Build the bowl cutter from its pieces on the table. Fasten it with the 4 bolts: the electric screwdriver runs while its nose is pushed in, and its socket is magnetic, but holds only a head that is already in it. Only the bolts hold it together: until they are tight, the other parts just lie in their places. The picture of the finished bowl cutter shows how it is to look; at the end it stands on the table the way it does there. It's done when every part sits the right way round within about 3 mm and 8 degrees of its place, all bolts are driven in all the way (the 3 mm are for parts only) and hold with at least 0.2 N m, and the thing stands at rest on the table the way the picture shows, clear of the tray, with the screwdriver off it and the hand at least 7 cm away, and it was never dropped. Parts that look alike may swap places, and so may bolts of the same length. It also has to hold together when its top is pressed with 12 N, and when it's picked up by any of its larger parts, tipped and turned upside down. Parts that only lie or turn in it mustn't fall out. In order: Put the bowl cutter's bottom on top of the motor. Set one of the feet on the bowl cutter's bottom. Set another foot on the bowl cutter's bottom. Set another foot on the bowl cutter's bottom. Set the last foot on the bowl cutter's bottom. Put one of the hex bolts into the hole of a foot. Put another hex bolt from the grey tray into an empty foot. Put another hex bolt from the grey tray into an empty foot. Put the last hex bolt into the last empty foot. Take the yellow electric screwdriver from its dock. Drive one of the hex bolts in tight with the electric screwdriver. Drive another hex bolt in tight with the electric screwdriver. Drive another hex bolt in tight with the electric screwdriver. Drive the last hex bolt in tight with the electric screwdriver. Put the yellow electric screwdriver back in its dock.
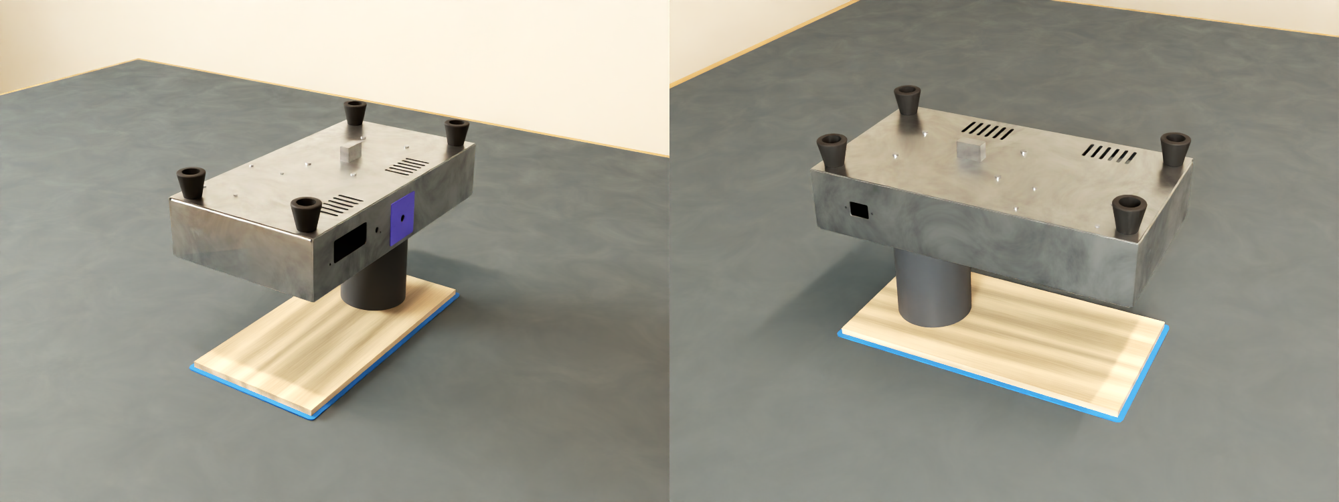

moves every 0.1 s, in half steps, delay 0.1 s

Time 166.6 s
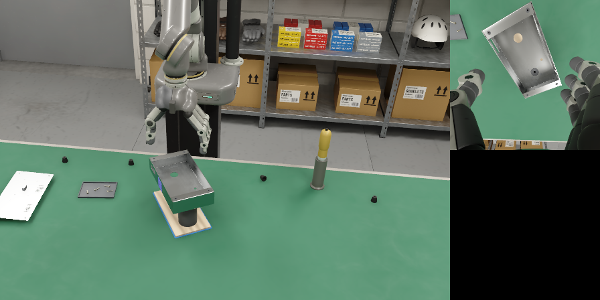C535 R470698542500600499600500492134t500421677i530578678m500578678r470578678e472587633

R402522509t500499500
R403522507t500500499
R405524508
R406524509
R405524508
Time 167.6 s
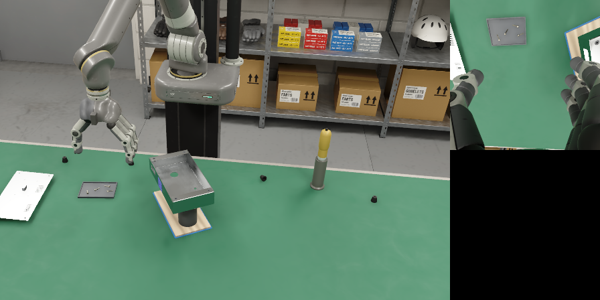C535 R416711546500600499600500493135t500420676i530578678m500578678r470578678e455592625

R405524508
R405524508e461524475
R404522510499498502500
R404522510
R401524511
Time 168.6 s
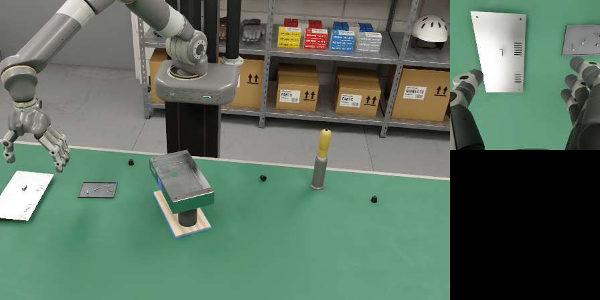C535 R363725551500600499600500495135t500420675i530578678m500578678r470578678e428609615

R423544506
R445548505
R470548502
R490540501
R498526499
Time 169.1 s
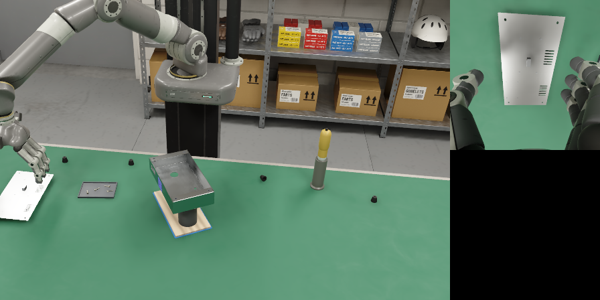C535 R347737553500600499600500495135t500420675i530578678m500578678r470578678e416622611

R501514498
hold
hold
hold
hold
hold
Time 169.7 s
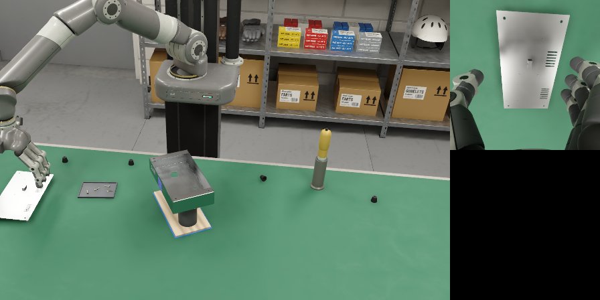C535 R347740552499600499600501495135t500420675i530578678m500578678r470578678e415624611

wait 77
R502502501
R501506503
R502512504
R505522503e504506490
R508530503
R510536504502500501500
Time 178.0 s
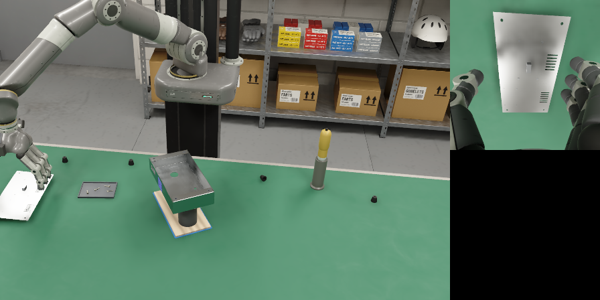C535 R348744553499600499600501495135t500420675i530578678m500578678r470578678e415625610

R507538507
R507536504
R505532503
R502526501
R499520502
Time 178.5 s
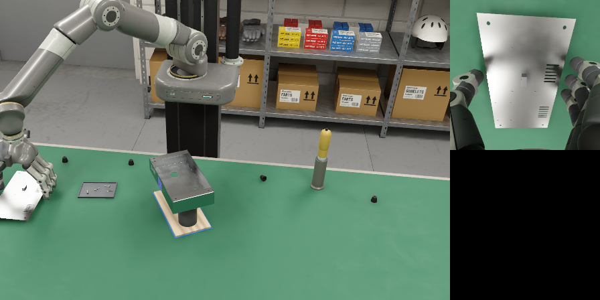C535 R350753554499600500600501495135t500420675i530578678m500578678r470578678e414628608

R500512500
R500512500t500501501
R500516500t500508502i500496501m500496501r500497501
R502518501t500516503i500492502m500492502r500492502
Rt500525503i500486503m500486503r500487503
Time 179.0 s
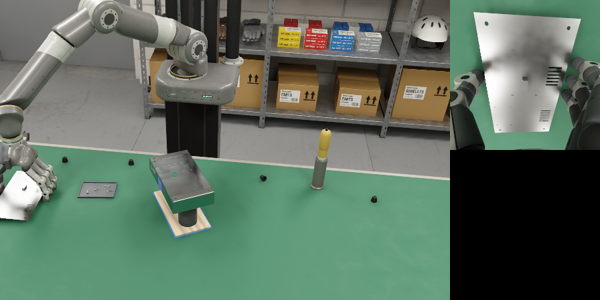C535 R349755554500600500600500495134t500422676i530579678m500579678r470579678e412630607

R503518499t500532502i500482503m500483503r500483503
hold
Ri500485502m500485502r500486502
Rt500523500i500486501m500486501r500487501
Rt500524499r500486501
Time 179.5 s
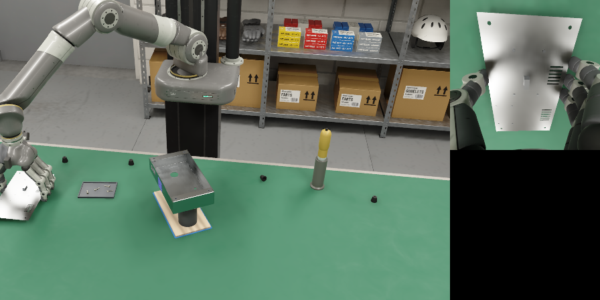C535 R349754554500600499600500495117t500433678i530573679m500573679r470573680e413630608

Rt500525499i500485501m500485501r500485501
Rt500526499i500484501m500484501r500484501
Ri500483501m500483501
Rt500527499r500483501
Ri500483501m500483501
Rm500483501r500483501
R502520501t500528498i500482501
Rm500482501r500482501
R502518501t500529499
R502516501i500482502
R502510501t500530499i500482502m500482502
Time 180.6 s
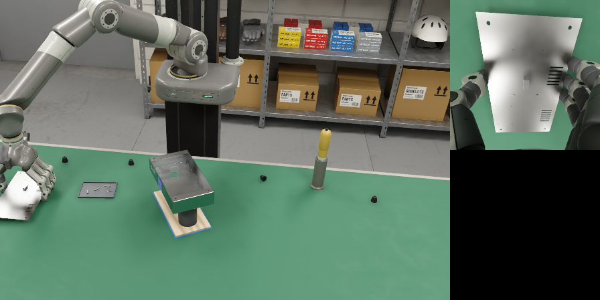C535 R350755554500600499600500495116t500432676i530571678m500571678r470571678e413630608

R500506500
R500498500
R500490500
R500484500m500482501r500482501
R500476500
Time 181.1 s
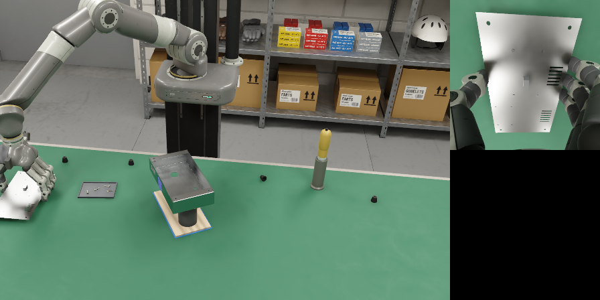C535 R350755554500600500600500495115t500432676i530571678m500571678r470571678e413629608

R500472500m500483501
R500470500
R500476500
R500482500
hold
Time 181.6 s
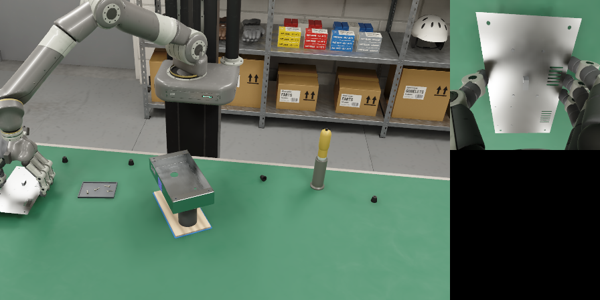C535 R350750554499600500600501495115t500432676i530570678m500570678r470570678e415626609

hold
hold
Ri500483501
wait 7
R502490501
R502482501
R504470500
R508456498
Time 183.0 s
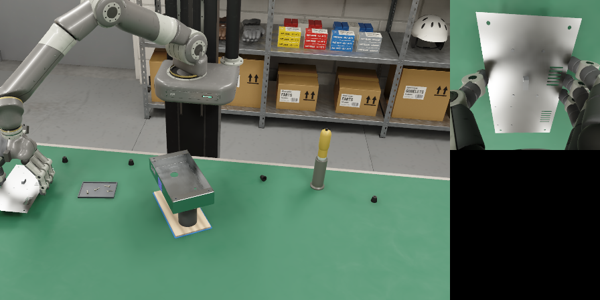C535 R350748554499600500600501495115t500432676i530570678m500570678r470570678e415625609

R513448499500506500500
R514444500500518500500
R516442501500528500500
R517436496500532500500
R522432495499536497500
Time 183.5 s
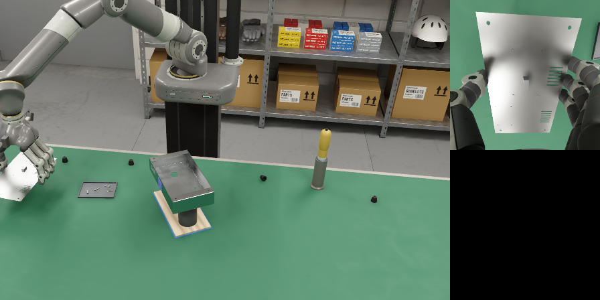C535 R353734554498600499598502480115t500432676i530570678m500570678r470570678e420618611

R525434497498536499500
R531440496500536500500
R539446494501536498500
R549454491501534498500e545474500
R552460493500534500500
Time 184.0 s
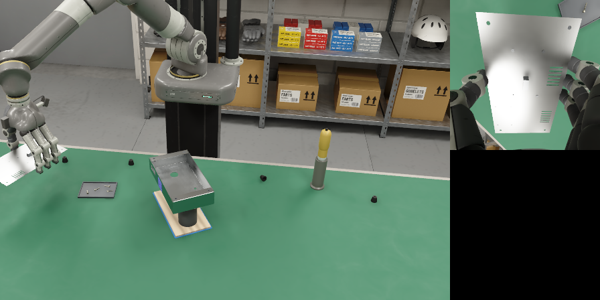C535 R362720553499600499585500447115t500432676i530570678m500570678r470570678e430609613

R558466491500536500500
R559470493499536497500
R562476492499534497500
R562480492500534500500
R563484490500536500500
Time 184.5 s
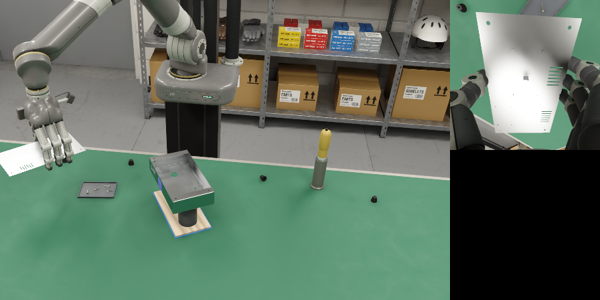C535 R378713551499600498562499421115t500432676i530570678m500570678r470570678e442602614

R563486490499536497500
R560486491499534497500
R562488492501534498500
R565490491500534500500
R566492490498534499500
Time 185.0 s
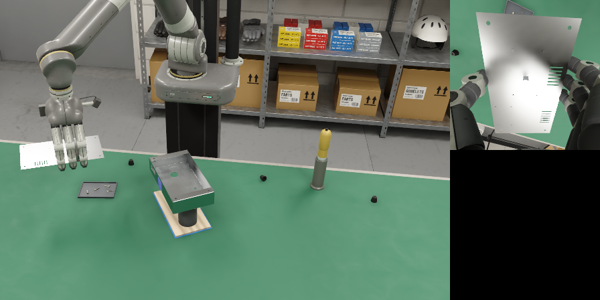C535 R395711548499600498531498405115t500432676i530570678m500570678r470570678e453598616

R562492492498534499500i500484501
R562494492501534498500
R563494490501536498500e541494502
R564492493498536499500
R564490493498534499500
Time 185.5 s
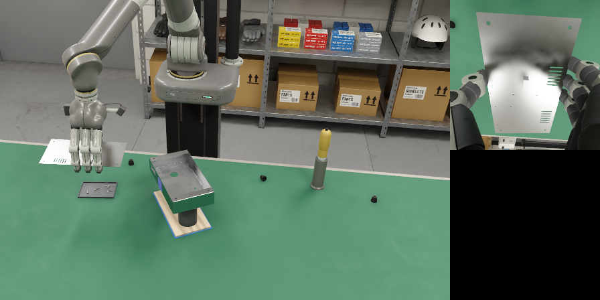C535 R413711546498600497497497400115t500432676i530570678m500570678r470570678e463595618

R562490492500534500500
R563492490498534499500
R565494491498536499500
R562492492499536497500
R563492490501534498500
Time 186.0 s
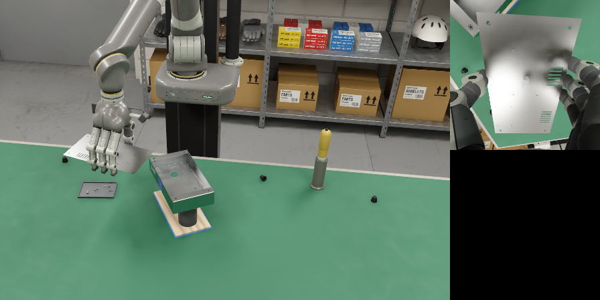C535 R431710543498600496463496407115t500432676i530570678m500570678r470570678e472593620

R563494490500534500500
R565494491498536499500
R565492491498536499500
R563492490498534499500
R563494490498534499500
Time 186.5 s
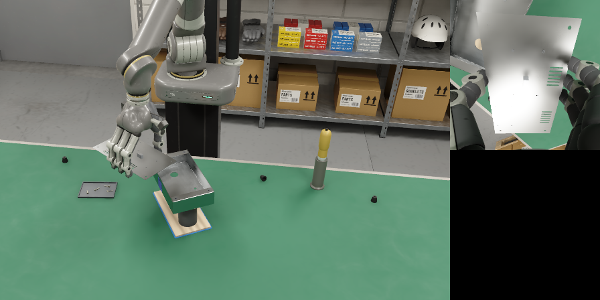C535 R449710540497600496434496425115t500432676i530570678m500570678r470570678e481593622

R563496490498534499500
R563496490500534500500
R563496490500536500500
R563498490498532499500e539508499
R563504490498522499500
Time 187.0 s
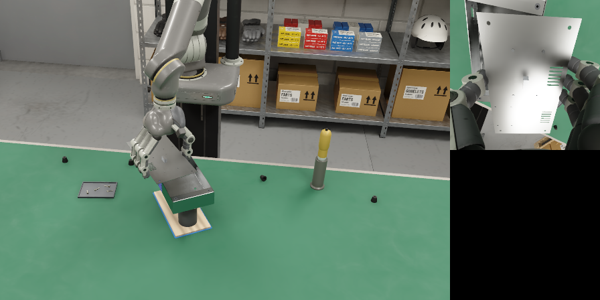C535 R467711537496600497412495452115t500432676i530570678m500570678r470570678e489594622

R559512493498512499500
R548518492
R531520496
R513516499500500500500
R502508501
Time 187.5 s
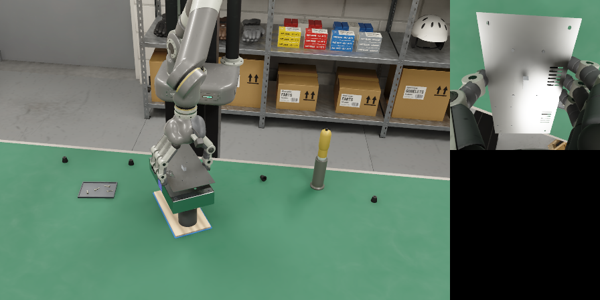C535 R480716535496600496409495459115t500432676i530570678m500570678r470570678e497597620

hold
hold
R499494502
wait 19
Rr500483502
hold
hold
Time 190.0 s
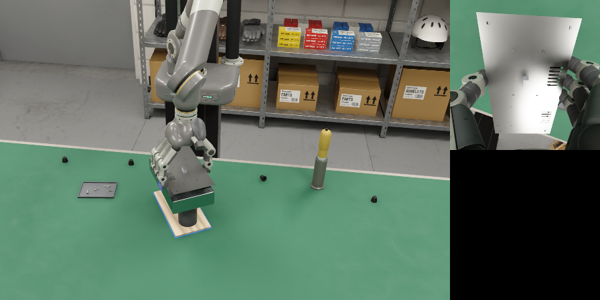C535 R480718535497600496409495459115t500432676i530570678m500570678r470570678e498597619

hold
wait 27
R499496502
R498498503501502498500
R497500505
R495500504499500497500
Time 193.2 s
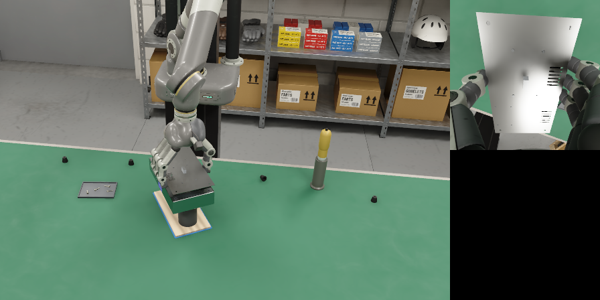C535 R480718535497600497408496460115t500432676i530570678m500570678r470570678e497598619

hold
hold
hold
hold
hold
hold
hold
hold
hold
hold
hold
hold
Ri500485501
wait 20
R500498500
R500502500
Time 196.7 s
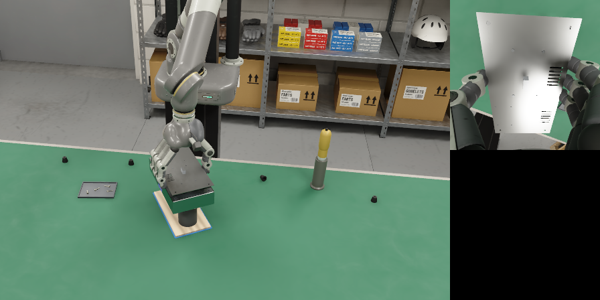C535 R479719536498600497408497460115t500432676i530570678m500570678r470570678e497598619

R500502500
R500500500
R499498502500500500500
R499504502t500527499i500487501m500485501r500485501
R499504502t500520500i500490501m500489501r500488501
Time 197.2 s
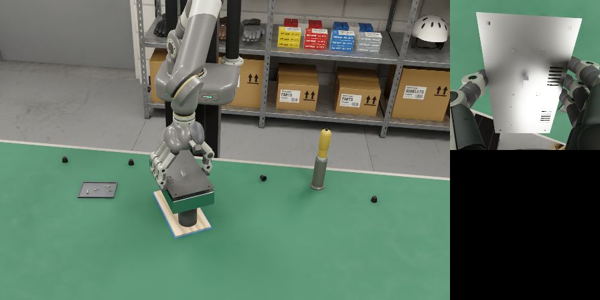C535 R479721535498600497408497460115t500432676i530570678m500570678r470570678e497598618

R500500500t500512501i500494501m500494501r500493501
R500500500t500503500i500499500m500498500r500498500
R500502500t500499500i500501500m500501500r500501500
Ri500501500m500501500
R500506500t500496500i500503500m500503500r500503500
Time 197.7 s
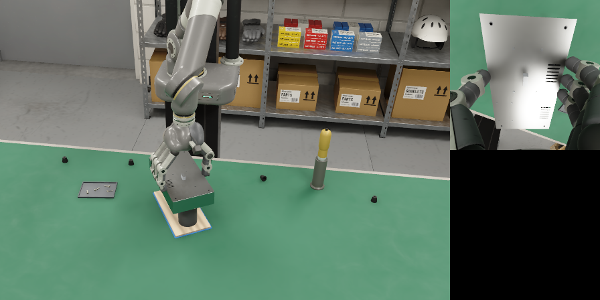C535 R479722535498600497408497460116t500431676i530571678m500570678r470571678e497599617

R500506500i500502500
R501506503t500497500
hold
R500502500
Rt500501499r500498500
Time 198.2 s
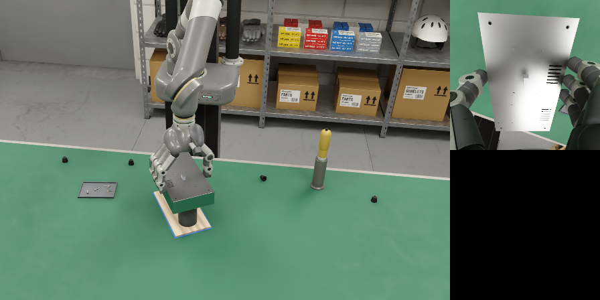C535 R479723535498600497408497460123t500428676i530573678m500573678r470574678e497599617

Rt500504501i500497501m500497501r500497501
Rt500513501i500493501m500492501r500493501
Rt500521502i500488502m500488502r500489502
Rt500522501m500488502r500488502
Rt500506501i500496501m500496501r500496501
Rt500493499i500504499m500504499r500504499
Rt500490499i500508499m500508499r500508499
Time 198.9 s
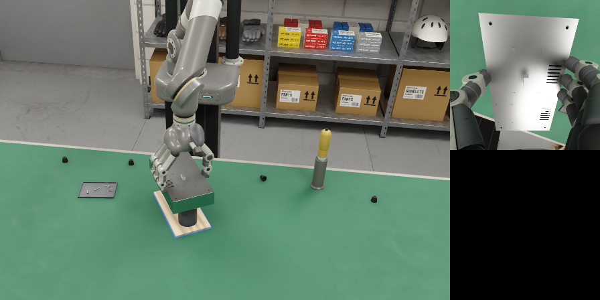C535 R479722535498600496408496460113t500433677i530569679m500569679r470570679e498599617

Rt500486499i500511499m500511499r500511499
Rt500484500i500514500m500514500r500512500
Rt500488500i500510500m500509500r500509500
Rt500491499i500505500
hold
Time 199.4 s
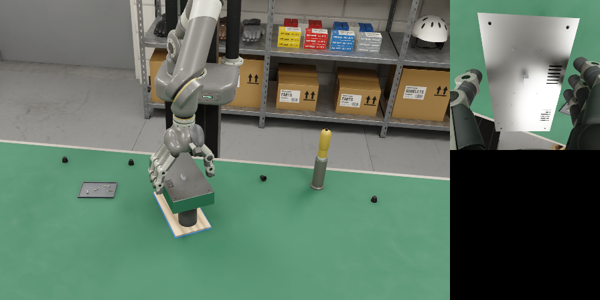C535 R479723535498600497408497460146t500416677i530585678m500585678r470584678e497599617

Rt500499500
hold
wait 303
R500498500
R500492500
R500480500
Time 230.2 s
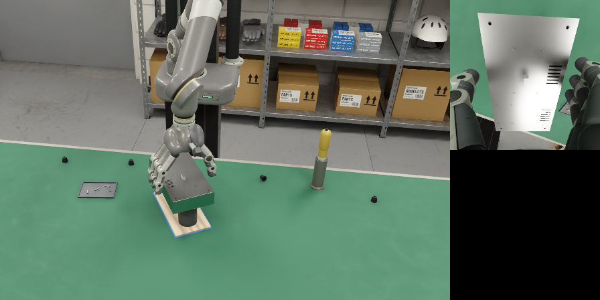C535 R479723535498600497408497460150t500413676i530586678m500585678r470586678e497599617

R499466502
R499460502
R500460500
R501468498
R501480498
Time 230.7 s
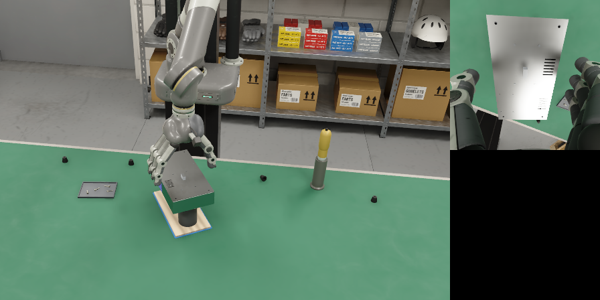C535 R479714536498600496408497460150t500413676i530586678m500585678r470586678e496596621

R500490500
hold
R500498500
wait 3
Rt500499500i500502500r500502499
Rt500498500i500511496m500502500r500511496
Rt500497500i500523490m500503500r500523490
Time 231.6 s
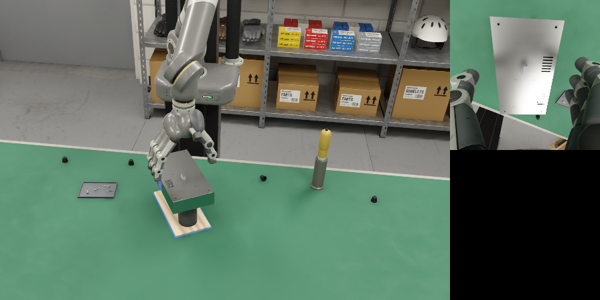C535 R479711535498600497408497460150t500412676i530586678m500585678r470586678e495595622

Rt500496500i500525488m500504500r500527487
Ri500525485m500503500r500526485
Rt500498500i500518488r500518488
Ri500511491r500511491
Ri500506495
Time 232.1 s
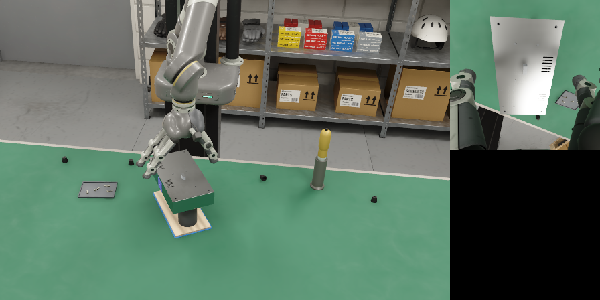C535 R479711535498600497408497460152t500407676i530619662m500590678r470620661e495595622

hold
Rr500504496
hold
Rr500505496
Rr500505496
Rr500503497
